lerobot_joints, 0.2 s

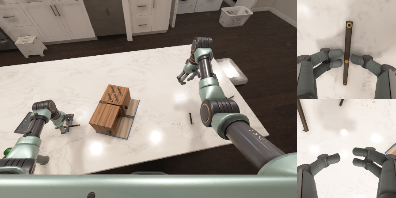R joints 48 0 56 4 -105 -117, 639 -218 204, -3 7 -100, -47 88 8, 22, tips 0 -20 130, 12 19 131, -12 19 131. L joints 10 33 64 34 -78 -7, 442 506 2, 0 0 -100, -99 -14 0, 14, tips 0 16 129, 12 -15 131, -12 -15 131. Torso joints 796. Base. Head 0 56. Camera 125 1 785, 56 0 -83, 0 -100 0
{"right_j1.pos": 48.1, "right_j2.pos": -0.1, "right_j3.pos": 55.7, "right_j4.pos": 4.3, "right_j5.pos": -105.1, "right_j6.pos": -116.9, "right_grip.pos": 18, "right_thumb_x.pos": 0.0, "right_thumb_y.pos": -20.3, "right_thumb_z.pos": 129.7, "right_index_x.pos": 11.5, "right_index_y.pos": 19.0, "right_index_z.pos": 130.7, "right_middle_x.pos": -11.5, "right_middle_y.pos": 18.9, "right_middle_z.pos": 130.7, "left_j1.pos": 10.4, "left_j2.pos": 33.4, "left_j3.pos": 63.5, "left_j4.pos": 33.7, "left_j5.pos": -78.1, "left_j6.pos": -6.5, "left_grip.pos": 11, "left_thumb_x.pos": 0.0, "left_thumb_y.pos": 16.0, "left_thumb_z.pos": 129.3, "left_index_x.pos": 11.5, "left_index_y.pos": -14.9, "left_index_z.pos": 130.6, "left_middle_x.pos": -11.5, "left_middle_y.pos": -14.9, "left_middle_z.pos": 130.6, "t1.pos": 795.9, "forward.pos": 0.0, "left.pos": 0.0, "turn_left.pos": 0.0, "pan.pos": 0.1, "tilt.pos": 56.0}

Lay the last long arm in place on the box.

{"right_j1.pos": 48.1, "right_j2.pos": -0.1, "right_j3.pos": 55.7, "right_j4.pos": 4.3, "right_j5.pos": -105.1, "right_j6.pos": -116.9, "right_grip.pos": 18, "right_thumb_x.pos": 0.0, "right_thumb_y.pos": -20.4, "right_thumb_z.pos": 129.9, "right_index_x.pos": 11.5, "right_index_y.pos": 19.1, "right_index_z.pos": 130.7, "right_middle_x.pos": -11.5, "right_middle_y.pos": 19.0, "right_middle_z.pos": 130.6, "left_j1.pos": 10.7, "left_j2.pos": 33.2, "left_j3.pos": 62.8, "left_j4.pos": 33.6, "left_j5.pos": -77.7, "left_j6.pos": -6.9, "left_grip.pos": 11, "left_thumb_x.pos": 0.0, "left_thumb_y.pos": 16.6, "left_thumb_z.pos": 130.0, "left_index_x.pos": 11.5, "left_index_y.pos": -15.2, "left_index_z.pos": 130.8, "left_middle_x.pos": -11.5, "left_middle_y.pos": -14.7, "left_middle_z.pos": 130.8, "t1.pos": 795.9, "forward.pos": 0.0, "left.pos": 0.1, "turn_left.pos": 0.0, "pan.pos": 0.1, "tilt.pos": 56.1}
